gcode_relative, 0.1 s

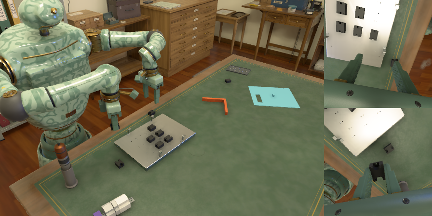R 523 -28 179, 0 -1 -100, 84 -55 0, 24. L 504 214 174, 1 0 -100, -99 13 -1, 60. Base. Camera 1135 -507 775, -51 65 -57, 79 62 -1

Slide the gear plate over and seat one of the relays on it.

T1 G91 G1 X7.8 Y18.2 Z-5.8 A0.0 B0.1 C4.9 S0.5
T2 G91 G1 X-13.1 Y6.4 Z14.5
